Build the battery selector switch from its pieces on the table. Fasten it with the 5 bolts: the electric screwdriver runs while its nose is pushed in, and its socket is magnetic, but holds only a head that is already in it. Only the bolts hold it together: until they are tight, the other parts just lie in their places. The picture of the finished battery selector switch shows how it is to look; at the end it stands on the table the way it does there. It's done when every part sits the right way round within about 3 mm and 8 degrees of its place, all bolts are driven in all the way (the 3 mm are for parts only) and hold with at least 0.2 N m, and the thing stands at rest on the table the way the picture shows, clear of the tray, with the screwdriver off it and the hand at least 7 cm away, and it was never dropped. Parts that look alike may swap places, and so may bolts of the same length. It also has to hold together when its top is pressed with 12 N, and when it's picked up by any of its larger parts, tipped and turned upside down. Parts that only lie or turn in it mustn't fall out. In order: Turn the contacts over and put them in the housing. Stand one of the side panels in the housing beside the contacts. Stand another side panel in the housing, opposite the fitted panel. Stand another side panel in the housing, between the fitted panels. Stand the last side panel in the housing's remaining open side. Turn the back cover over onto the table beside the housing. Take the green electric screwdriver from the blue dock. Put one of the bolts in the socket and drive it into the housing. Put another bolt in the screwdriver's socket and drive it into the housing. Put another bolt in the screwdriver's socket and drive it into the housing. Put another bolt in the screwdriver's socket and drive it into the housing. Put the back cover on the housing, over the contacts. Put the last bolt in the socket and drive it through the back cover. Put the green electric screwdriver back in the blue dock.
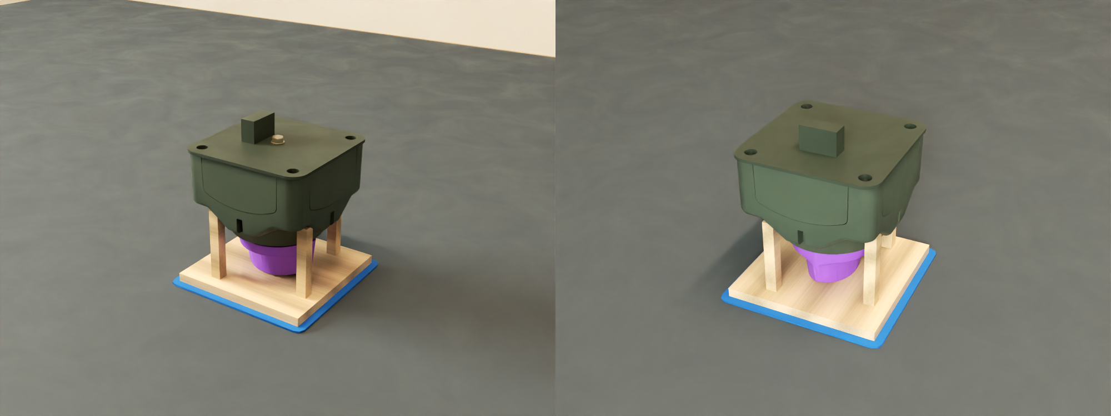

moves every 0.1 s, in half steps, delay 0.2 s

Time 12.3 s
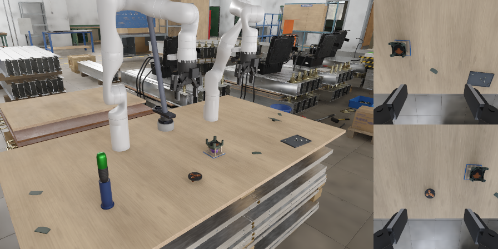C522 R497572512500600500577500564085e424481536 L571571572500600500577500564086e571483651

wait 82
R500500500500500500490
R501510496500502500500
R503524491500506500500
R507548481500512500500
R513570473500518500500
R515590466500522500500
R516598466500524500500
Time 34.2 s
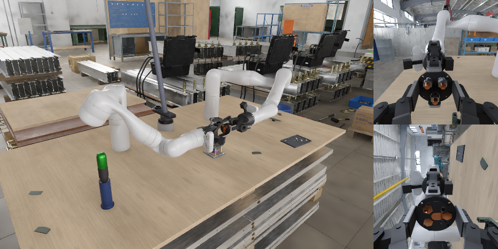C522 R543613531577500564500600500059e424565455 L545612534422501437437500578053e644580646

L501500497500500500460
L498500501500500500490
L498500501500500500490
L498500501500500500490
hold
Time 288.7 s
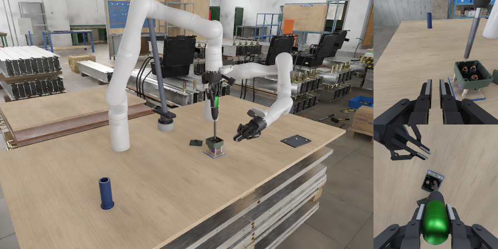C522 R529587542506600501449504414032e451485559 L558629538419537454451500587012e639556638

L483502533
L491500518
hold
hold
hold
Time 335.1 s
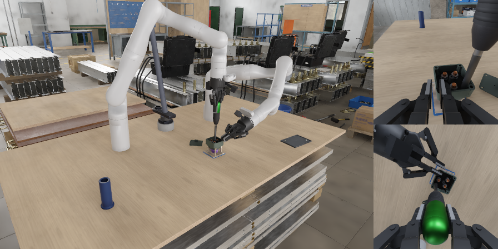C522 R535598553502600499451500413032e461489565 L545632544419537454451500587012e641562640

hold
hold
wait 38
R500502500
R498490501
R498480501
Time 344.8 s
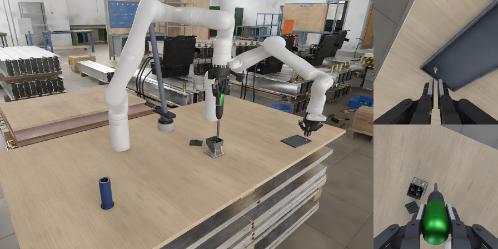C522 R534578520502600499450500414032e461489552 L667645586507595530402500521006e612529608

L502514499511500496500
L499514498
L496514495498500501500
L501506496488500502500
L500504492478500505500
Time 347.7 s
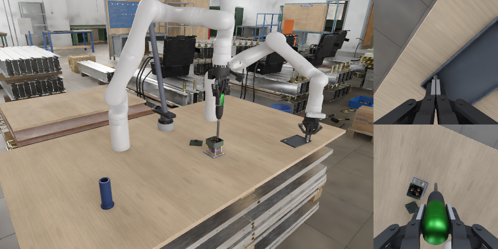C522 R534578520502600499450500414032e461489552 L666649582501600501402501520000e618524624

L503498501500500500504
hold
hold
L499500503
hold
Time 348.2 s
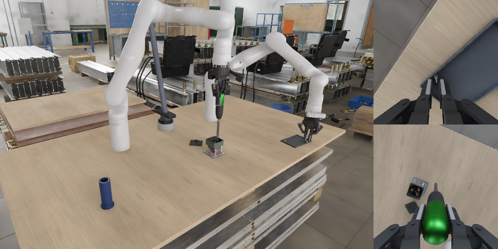C522 R534578520502600499450500414032e461489552 L666649582501600501402500520010e618524624

L501496502
L502492499
L502488499
L500484500
L502480499500500500503
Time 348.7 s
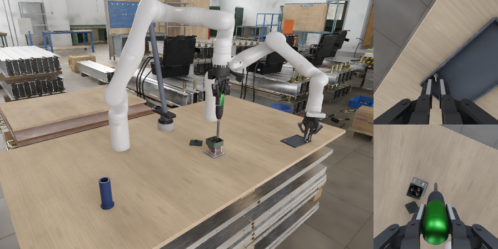C522 R534578520502600499450500414032e461489552 L666648582501600501402500520010e618524624

L502480499500500500503
L500486500500500500503
L498492501500500500496
hold
hold
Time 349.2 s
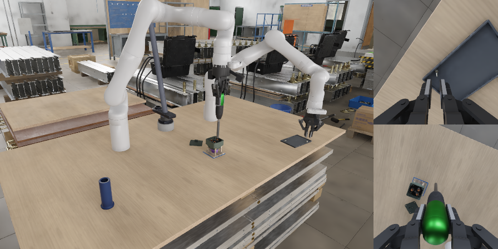C522 R534578520502600499450500414032e461489552 L666644582501600501402501520013e617522625

hold
hold
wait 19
L500506500500498500500
L498512501
L497522503501496502500
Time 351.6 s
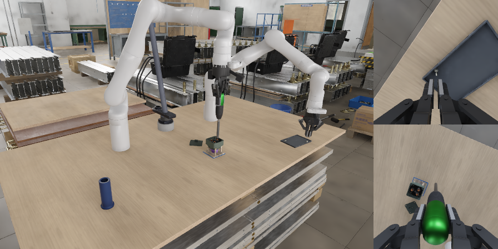C522 R534578520502600499450500414032e461489552 L666643582501600501402501520006e617522625

L497528505500494500500
L499526504
L498518501500498500500
L499512498
L502514499
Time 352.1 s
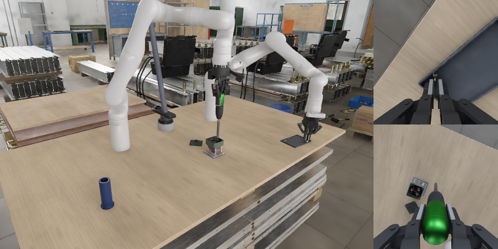C522 R534578520502600499450500414032e461489552 L666649583500600502401500517006e618524624

hold
L499512496
L498508494
L498506492500500500495
hold
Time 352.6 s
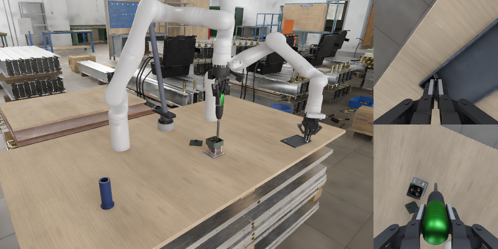C522 R534578520502600499450500414032e461489552 L666650583501600501401500516005e618524624

hold
hold
hold
hold
hold
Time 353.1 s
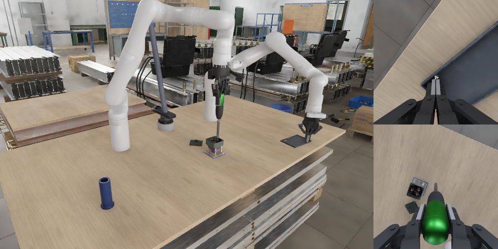C522 R534578520502600499450500414032e461489552 L666649582501600501401501516000e618524624

hold
hold
hold
hold
L493506498
L493502498
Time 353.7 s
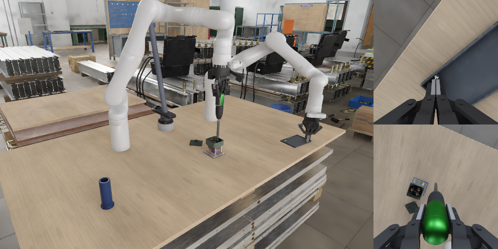C522 R534578520502600499450500414032e461489552 L666649582501600501401501516000e618524624

L493500498
L497500499501500502504
L499498498
L500498500500500500500
hold
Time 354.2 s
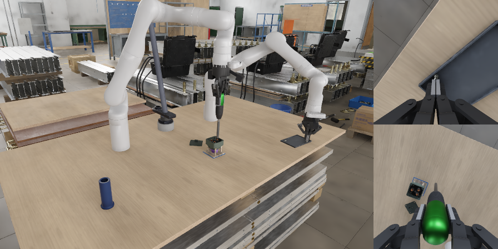C522 R534578520502600499450500414032e461489552 L665649582500600502401500516000e618524624

L500500500
L502498499
hold
L500494500
L499490498
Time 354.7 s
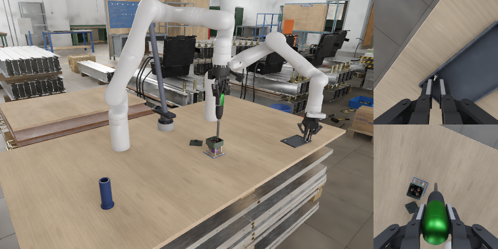C522 R534578520502600499450500414032e461489552 L666649582500600502401500516010e618524624

L501484497
L500484500500500500503
L500482500500500500503
L498482501500500500503
L500488500500500500496
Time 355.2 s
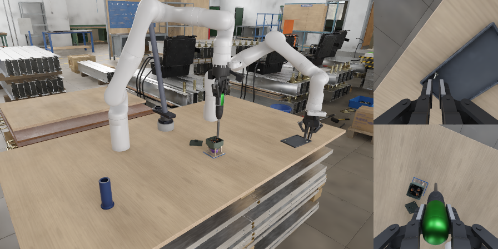C522 R534578520502600499450500414032e461489552 L666646582500600502401500516010e617523624

hold
L500500500
hold
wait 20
L500500500500502500500
L500502500504508499500
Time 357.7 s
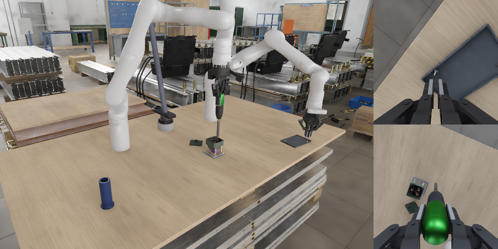C522 R534578520502600499450500414032e461489552 L666643582500600502401500516006e616522625

L502504499505516496500
L501508497509526495500
L503508501511532495500
L501508497511534495500
L504508499513534494500
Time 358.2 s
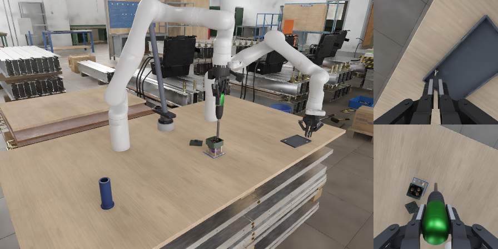C522 R534578520502600499450500414032e461489552 L666644581503600506405501530006e616522623

L501510497511530496500
L503510501510524497500
L505510503506514498500
L499514498
L495512497
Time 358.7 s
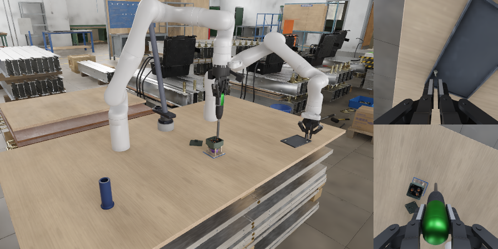C522 R534578520502600499450500414032e461489552 L667647582510599514416501554006e615524618

L489506493
L485502492
L481502493
L479502494
L477502493
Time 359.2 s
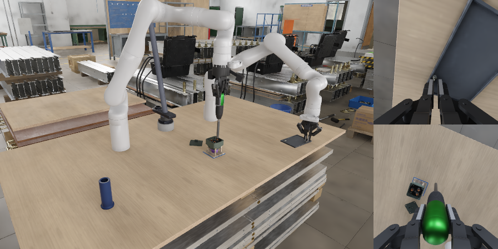C522 R534578520502600499450500414032e461489552 L665649580510599514417500555006e614525616

L479502494
L480502496
L487494498494500506500
L496482501485500511500
L507476508483500512500
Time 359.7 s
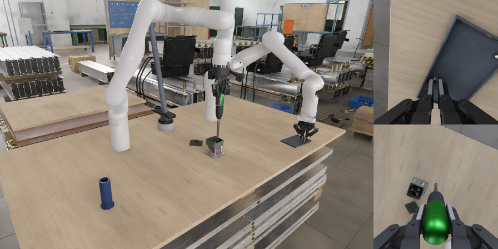C522 R534578520502600499450500414032e461489552 L659649579509599514417500555006e612523615

L506478505483500512500
L503486501
hold
L499498498498500501500
hold
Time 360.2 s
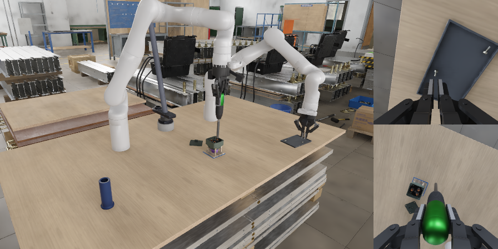C522 R533578520502600499450500414032e461489552 L660645580502600502417500555006e616520626

L501500502
hold
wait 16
L501502502500504500500
L503508501500512500500
L503514501500522500500
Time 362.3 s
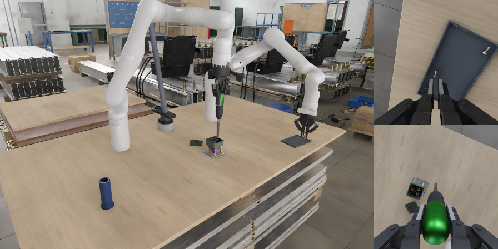C522 R534578520502600499450500414032e461489552 L660644579501600501417500555006e616520626

L503520501500530500500
L504518499500526500500
L502518499500518500500
L502516499500508500500
L501514502
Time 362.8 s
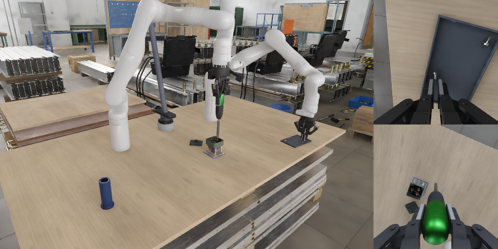C522 R534578520502600499450500414032e461489552 L660648580501600501429500570006e618522627

L500510500
L497506497500500500500
L494506495
L491504492
hold
L492504494
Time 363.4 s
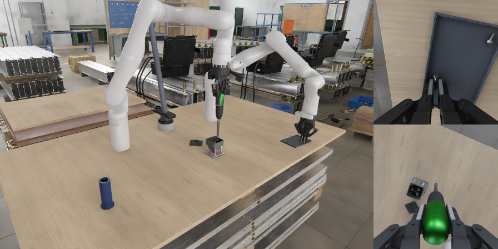C522 R534578520502600499450500414032e461489552 L661650580502600501431500573006e619524627

hold
hold
L495504497500502500495
hold
hold
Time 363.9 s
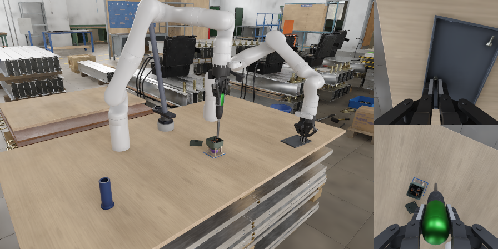C522 R534578520502600499450500414032e461489552 L660650579502600501431500573005e619523627

hold
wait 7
L497502499
L497492499
L492480496499500503500
L477470488496500508500
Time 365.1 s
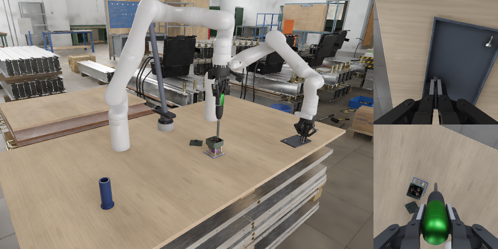C522 R534578520502600499450500414032e461489552 L660650579502600501432500573002e619523627

L454470479494502514500
L429480468489504520500
L417482461485506526500
L409486457484506528500
L405486456484506528500
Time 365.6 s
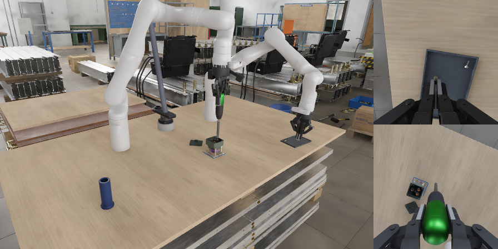C522 R534578520502600499450500414032e461489552 L650644574493600496433498574002e618521630

L403488457482506529500
L407486458482506529500
L410488459482506529500
L407490458482506529500
L410488459482504529500
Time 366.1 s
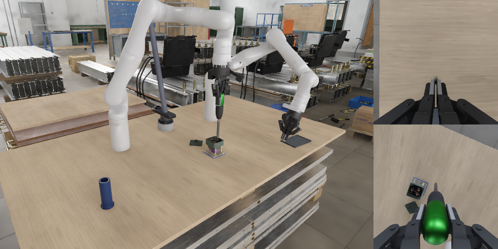C522 R534578520502600499450500414032e461489552 L623640561466592481439494579002e621522635

L406488460480504529500
L405486456479504527500
L405486456479504527500
L405486456481506527500
R500498500499500498500 L407486458481504525500
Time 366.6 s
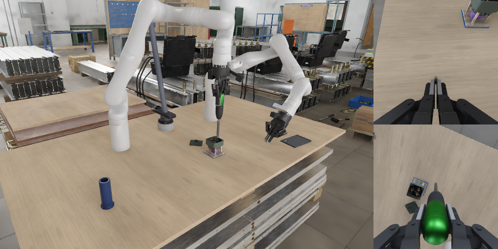C522 R534578520502600499450500414032e461489552 L598637550444576468444494583002e628531638

R500502500503500495500 L405486458479504526500
R501506497505500490500 L405486458479502527500
R502514493511500480500 L405486458479502527500
R504522492516500472500 L407484456479502526500
R506526492518500469500 L412492460481502521500
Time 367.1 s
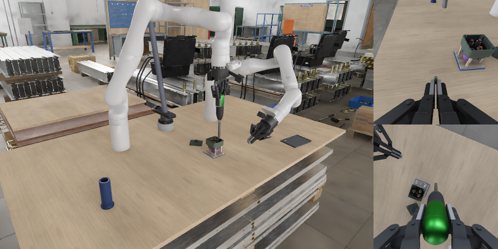C522 R534579519505600501450503414032e459488551 L576633539428557460449496586002e635546637

R508528493514500472500 L424502465486502517500
R507522496507500483500 L444508474493500511500
R506516498 L467510483
L487506492
L493504498
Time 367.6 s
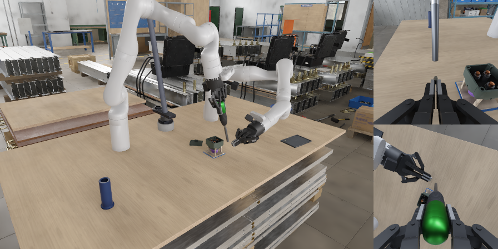C522 R535586518527595513453525415032e450485546 L555632529419538455451500587002e639564632

R500498500
hold
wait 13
R501498502
R508498506
R515496508
